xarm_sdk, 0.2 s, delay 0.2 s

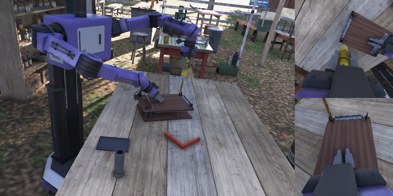R 490 197 92, 37 65 -66, 87 -50 0, 14. L 549 361 276, 1 -1 -100, -48 -88 0, 34. Base. Camera 1014 -883 685, -44 78 -45, 84 53 10
right.set_servo_cartesian([490.3, 197.0, 91.9, -179.8, -48.4, 59.9])
right.set_gripper_position(122)
left.set_servo_cartesian([549.3, 360.8, 275.8, 179.8, -0.7, -28.7])
left.set_gripper_position(304)
base.move(0.0, 0.0, 0.0)

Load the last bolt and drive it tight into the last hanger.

right.set_servo_cartesian([490.2, 196.8, 90.7, -179.7, -48.3, 59.8])
left.set_servo_cartesian([549.3, 362.4, 266.6, 179.9, -0.7, -28.7])
left.set_gripper_position(4)
